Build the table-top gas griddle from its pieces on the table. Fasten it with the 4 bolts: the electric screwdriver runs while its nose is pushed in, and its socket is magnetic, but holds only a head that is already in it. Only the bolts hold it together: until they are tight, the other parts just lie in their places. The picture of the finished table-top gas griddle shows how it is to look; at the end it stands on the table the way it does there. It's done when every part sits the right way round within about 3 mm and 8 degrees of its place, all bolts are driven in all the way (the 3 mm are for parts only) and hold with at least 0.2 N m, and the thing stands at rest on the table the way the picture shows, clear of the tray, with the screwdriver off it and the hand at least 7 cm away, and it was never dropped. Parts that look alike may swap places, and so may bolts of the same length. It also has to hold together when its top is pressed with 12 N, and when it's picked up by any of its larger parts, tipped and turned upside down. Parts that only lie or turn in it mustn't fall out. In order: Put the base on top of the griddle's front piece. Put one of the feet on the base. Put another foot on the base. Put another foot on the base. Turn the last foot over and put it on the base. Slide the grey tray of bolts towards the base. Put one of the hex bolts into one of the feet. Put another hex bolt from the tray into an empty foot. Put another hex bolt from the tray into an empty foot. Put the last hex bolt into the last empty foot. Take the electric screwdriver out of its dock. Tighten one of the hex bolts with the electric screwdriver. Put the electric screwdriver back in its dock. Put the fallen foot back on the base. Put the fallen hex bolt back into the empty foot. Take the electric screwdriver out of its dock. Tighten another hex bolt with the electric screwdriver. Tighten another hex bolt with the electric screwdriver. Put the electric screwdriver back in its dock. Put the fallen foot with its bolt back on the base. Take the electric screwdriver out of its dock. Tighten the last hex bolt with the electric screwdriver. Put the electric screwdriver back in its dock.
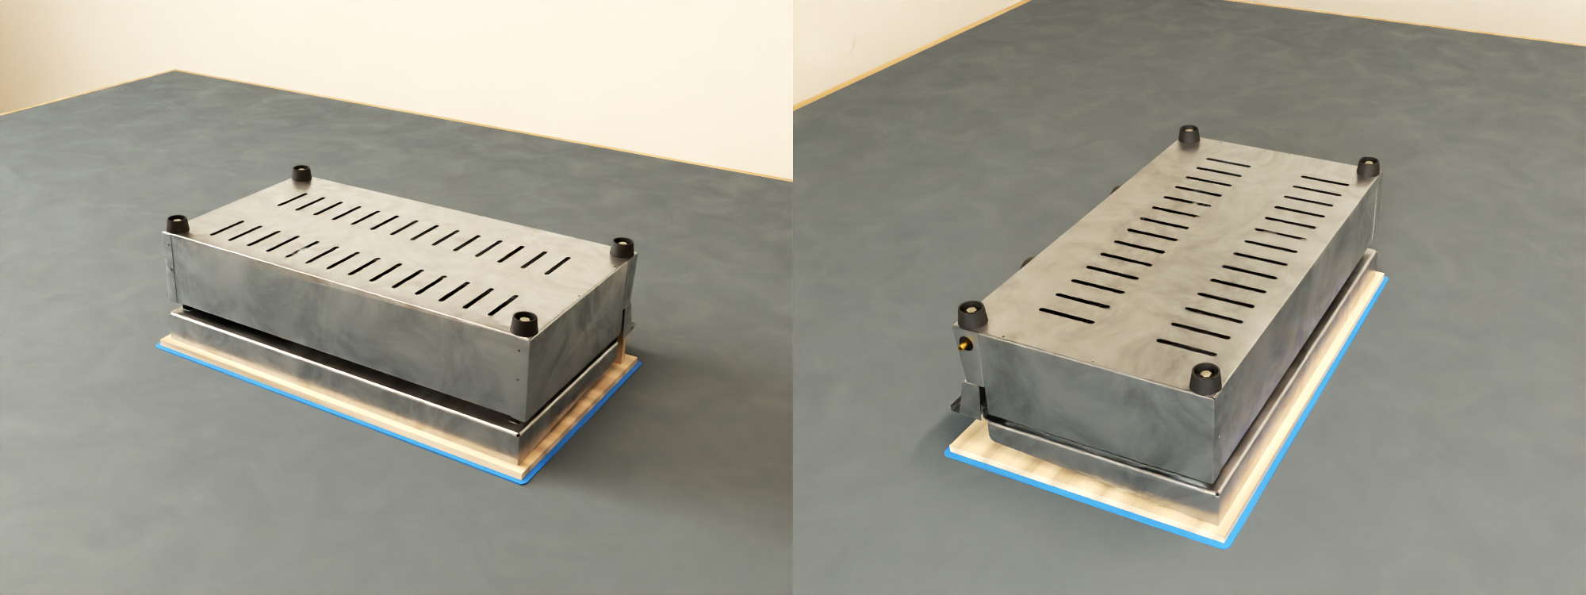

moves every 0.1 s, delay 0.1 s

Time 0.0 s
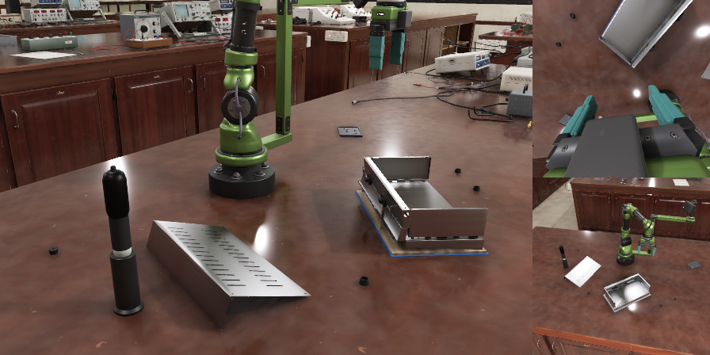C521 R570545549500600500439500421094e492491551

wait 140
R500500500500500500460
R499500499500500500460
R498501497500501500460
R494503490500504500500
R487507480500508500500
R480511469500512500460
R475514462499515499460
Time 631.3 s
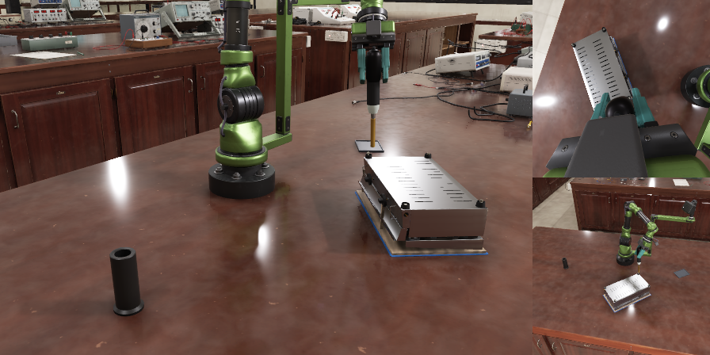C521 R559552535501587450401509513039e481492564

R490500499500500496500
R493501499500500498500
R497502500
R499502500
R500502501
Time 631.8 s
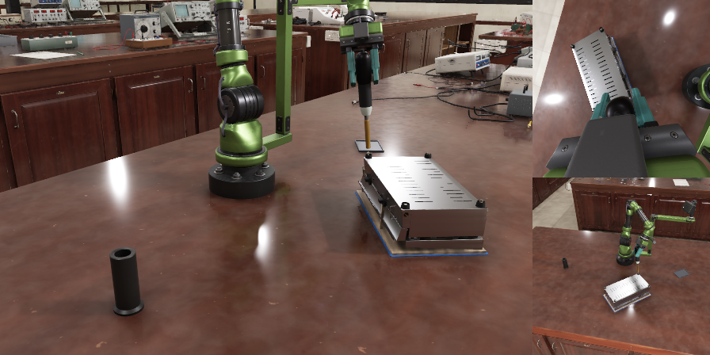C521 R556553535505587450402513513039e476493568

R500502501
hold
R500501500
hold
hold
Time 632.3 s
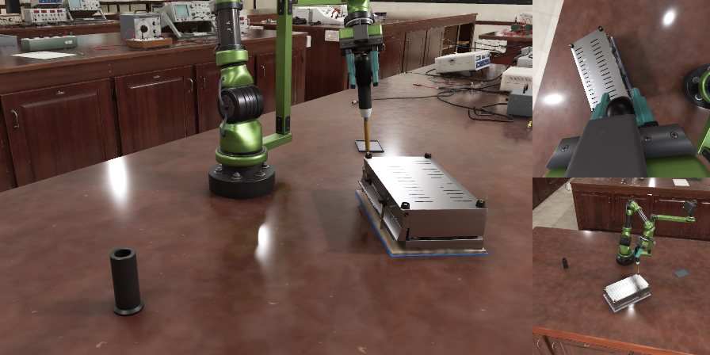C521 R556554535505587450402513513039e476493568

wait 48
R501500500
hold
R501501500
hold
R500501501
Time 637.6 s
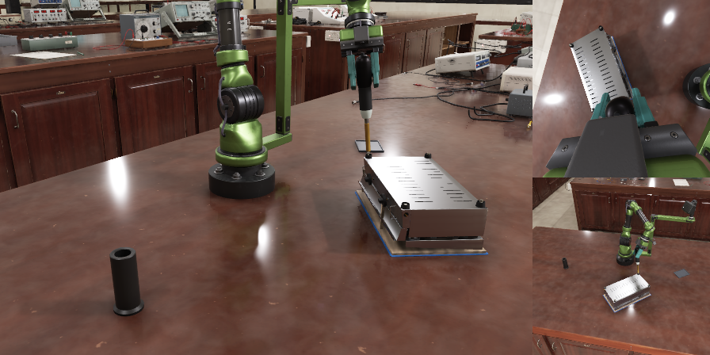C521 R556555535505587450402513513039e477493568

R500501501
R500501501
R500501500
R500501500
hold
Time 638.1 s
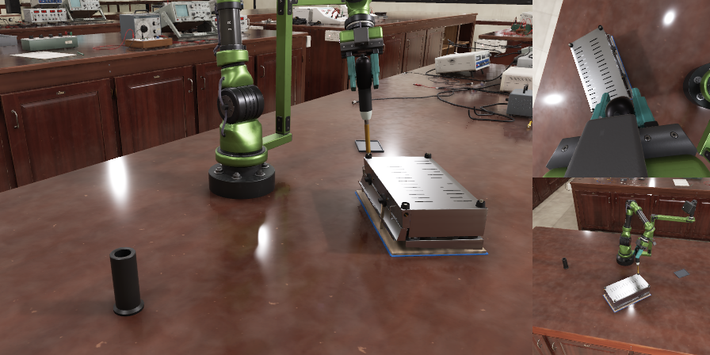C521 R556555535505587450402513513039e477493568

R500502500
hold
hold
hold
hold
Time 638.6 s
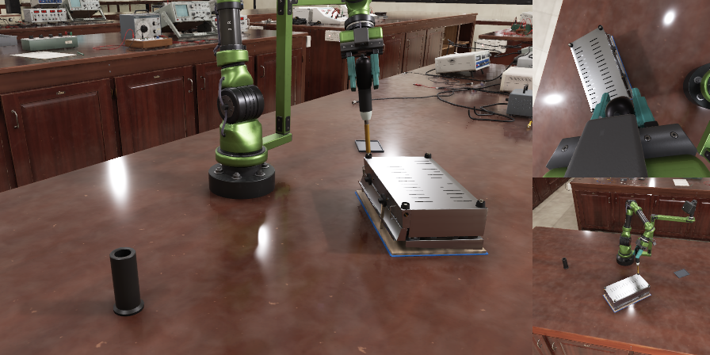C521 R556556535505587450402513513039e477493568

hold
hold
hold
hold
hold
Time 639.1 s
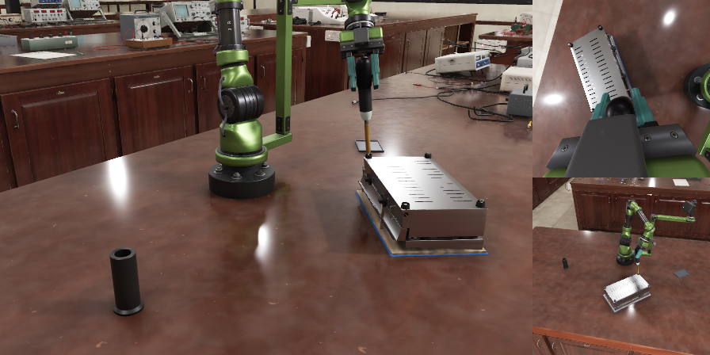C521 R556556535505587450402513513039e477493568

hold
hold
hold
hold
hold
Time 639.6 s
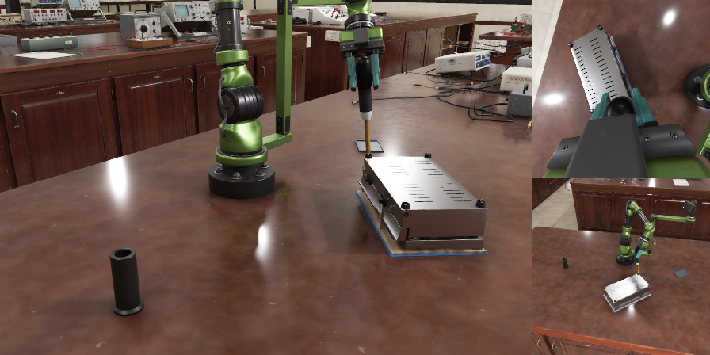C521 R556556535505587450402513513039e477493568

hold
hold
hold
hold
hold
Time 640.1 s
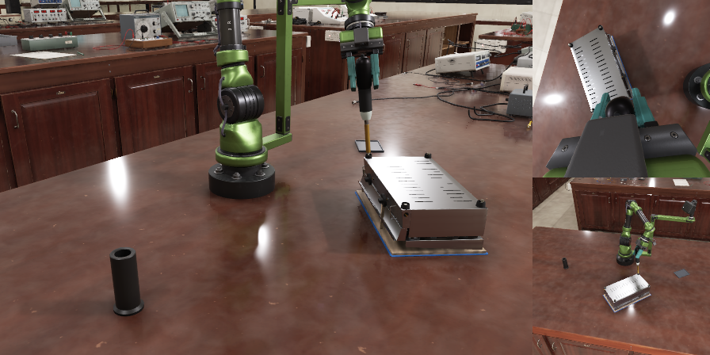C521 R556556535505587450402513513039e477493568

hold
hold
hold
hold
hold
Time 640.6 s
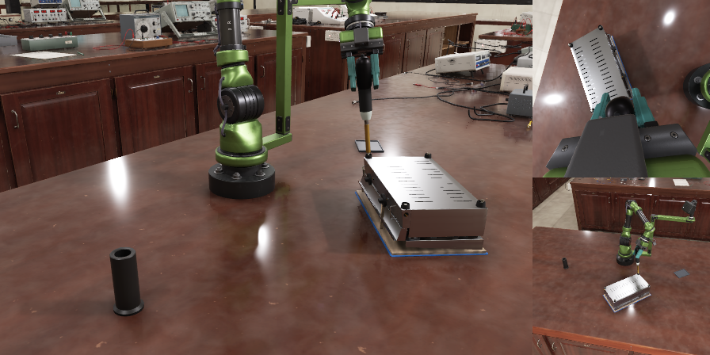C521 R556556535505587450402513513039e477493568

hold
hold
hold
hold
hold
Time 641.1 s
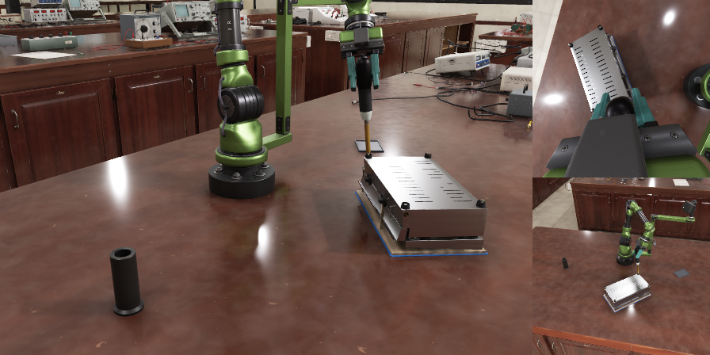C521 R556556535505587450402513513039e477493568

hold
hold
hold
hold
hold
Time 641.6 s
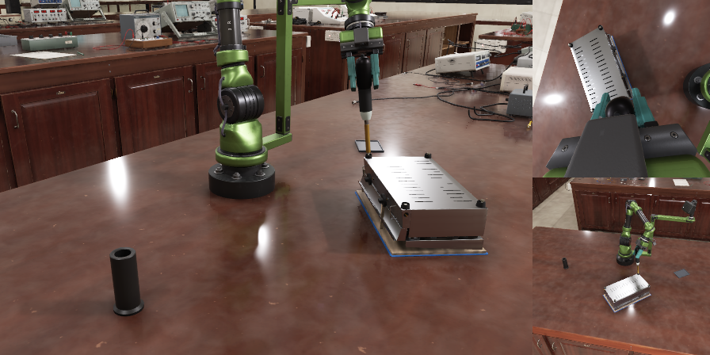C521 R556556535505587450402513513039e477493568

hold
hold
hold
hold
hold
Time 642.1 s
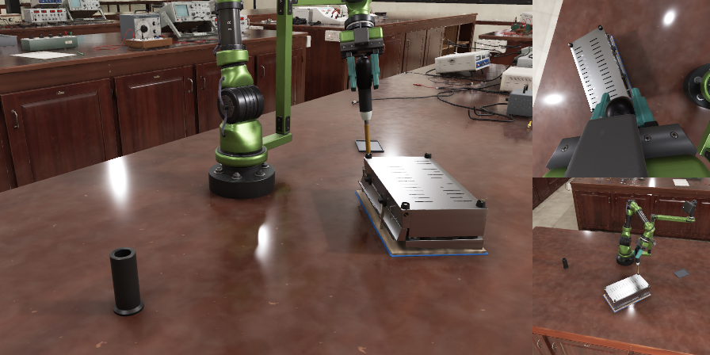C521 R556556535505587450402513513039e477493568

hold
hold
hold
hold
hold
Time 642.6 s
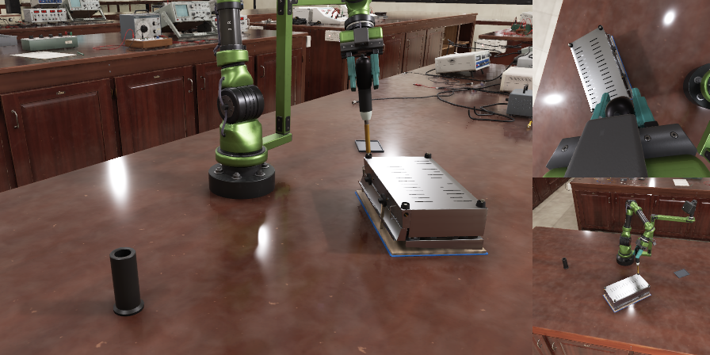C521 R556556535505587450402513513039e477493568

hold
hold
hold
hold
hold
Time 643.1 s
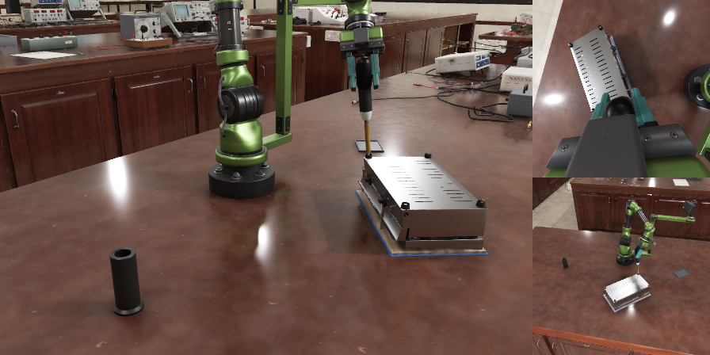C521 R556556535505587450402513513039e477493568

hold
hold
hold
hold
hold
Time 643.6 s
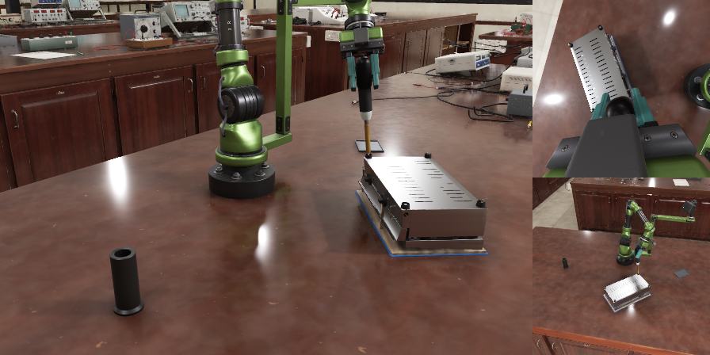C521 R556556535505587450402513513039e477493568

hold
hold
hold
hold
hold
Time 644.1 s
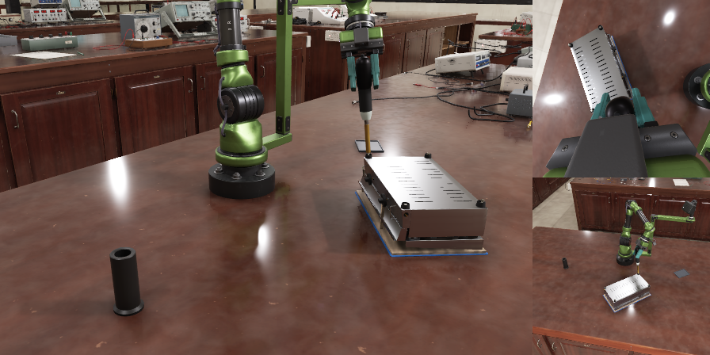C521 R556556535505587450402513513039e477493568

hold
hold
hold
hold
hold
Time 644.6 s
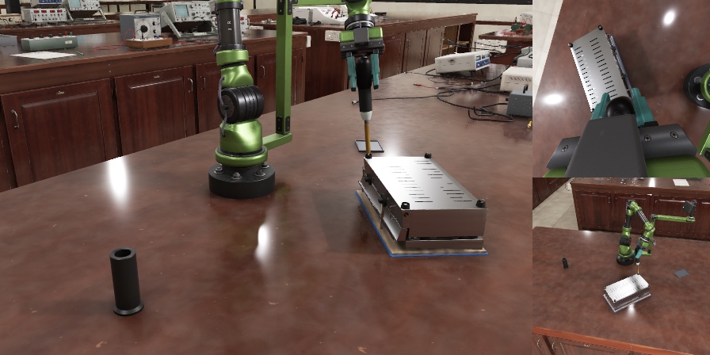C521 R556556535505587450402513513039e477493568

hold
hold
hold
hold
hold
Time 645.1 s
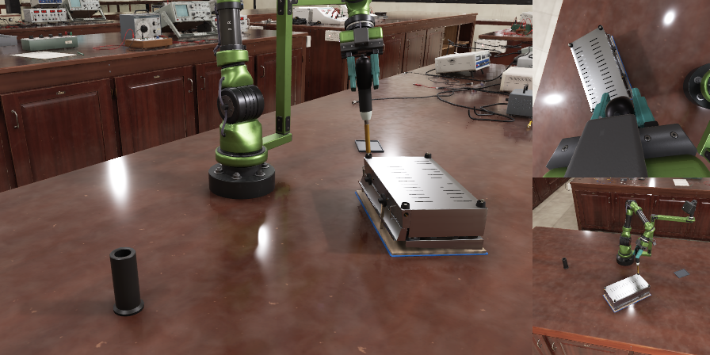C521 R556556535505587450402513513039e477493568

hold
hold
hold
hold
hold
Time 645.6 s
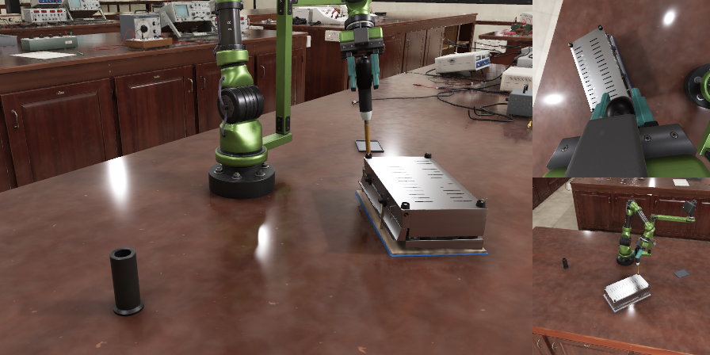C521 R556556535505587450402513513039e477493568

hold
hold
hold
hold
hold
